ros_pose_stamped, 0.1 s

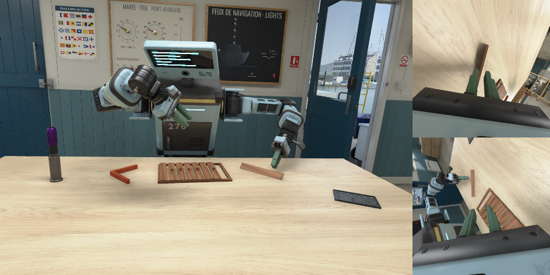R 575 -19 1033, -33 68 -66, 64 -36 -68, 24. L 401 390 807, 49 -47 -73, 52 -52 68, 14. Base. Camera 1498 -50 1194, -97 11 -23, 10 99 4
right_pose: {position: {x: 0.5751, y: -0.0190, z: 1.0329}, orientation: {x: -0.823, y: -0.390, z: 0.002, w: 0.413}}
right_gripper: {position: 0.0238}
left_pose: {position: {x: 0.4005, y: 0.3904, z: 0.8072}, orientation: {x: 0.859, y: 0.359, z: 0.144, w: 0.337}}
left_gripper: {position: 0.0137}
base: {forward: 0.0000, left: 0.0000, turn_left: 0.000}

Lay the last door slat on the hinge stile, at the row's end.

right_pose: {position: {x: 0.5754, y: -0.0189, z: 1.0330}, orientation: {x: -0.823, y: -0.390, z: 0.003, w: 0.413}}
left_pose: {position: {x: 0.4111, y: 0.3790, z: 0.7921}, orientation: {x: 0.858, y: 0.360, z: 0.144, w: 0.337}}
base: {forward: 0.0001, left: 0.0000, turn_left: 0.000}
